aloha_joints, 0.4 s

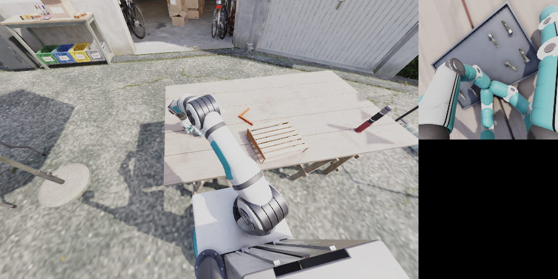R joints -22 62 68 -26 57 -64, 698 164 769, 8 -37 -93, -20 91 -37, 3, tips 0 -9 131, 97 -32 141, 7 7 130, -7 6 130, -103 -33 137. Torso joints 637. Base. Head -11 55. Camera 14 175 1573, 57 -11 -82, -18 -98 0
[-0.392, 1.089, 1.180, -0.451, 0.987, -1.121, 0.02, 0.000, -0.009, 0.131, 0.097, -0.032, 0.141, 0.007, 0.007, 0.130, -0.007, 0.006, 0.130, -0.103, -0.033, 0.137, 0.637, 0.000, 0.000, 0.000, -0.185, 0.954]

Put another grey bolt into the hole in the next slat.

[-0.419, 1.098, 1.162, -0.491, 1.028, -1.080, 0.02, 0.000, -0.009, 0.130, 0.096, -0.031, 0.142, 0.006, 0.009, 0.131, -0.005, 0.008, 0.131, -0.099, -0.033, 0.140, 0.637, 0.000, 0.000, 0.000, -0.186, 0.954]
